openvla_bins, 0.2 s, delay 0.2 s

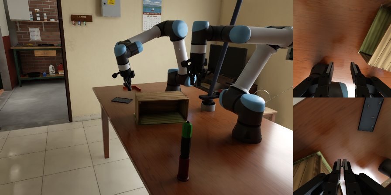R -119 -70 1446, 16 80 57, 15 -59 79, 6. L 253 -82 1096, -1 95 32, -49 -28 82, 39. Camera 561, 2 -95 -31

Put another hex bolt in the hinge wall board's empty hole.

137 127 102 108 119 101 0 128 128 128 128 128 128 115
